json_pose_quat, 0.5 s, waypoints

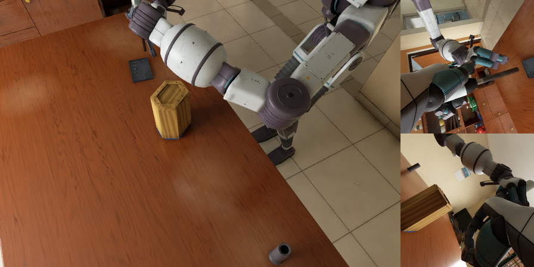R 699 -228 214, 65 32 -69, 23 78 58, 0, tips 24 50 133, 28 66 134, 9 56 79. L 775 -215 375, 53 -74 -41, 83 56 6, 0, tips 83 -119 97, 31 -46 94, 7 -40 77. Base. Camera 962 710 1008, -26 -49 -83, -89 46 1
{"right": {"position": [0.699, -0.228, 0.214], "rotation": [0.302, 0.214, 0.894, 0.254], "gripper": 0.000, "thumb": [0.024, 0.050, 0.133], "index": [0.028, 0.066, 0.134], "middle": [0.009, 0.056, 0.079]}, "left": {"position": [0.775, -0.215, 0.375], "rotation": [0.489, 0.409, 0.735, -0.232], "gripper": 0.000, "thumb": [0.083, -0.119, 0.097], "index": [0.031, -0.046, 0.094], "middle": [0.007, -0.040, 0.077]}, "base": [0.000, 0.000, 0.000]}

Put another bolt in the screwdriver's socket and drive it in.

{"right": {"position": [0.703, -0.200, 0.233], "rotation": [0.454, -0.032, 0.847, 0.273], "thumb": [0.025, 0.054, 0.131], "index": [0.029, 0.062, 0.132]}, "left": {"position": [0.775, -0.215, 0.376], "rotation": [0.487, 0.410, 0.736, -0.231], "thumb": [0.083, -0.118, 0.098], "index": [0.031, -0.047, 0.087], "middle": [0.007, -0.045, 0.070]}}
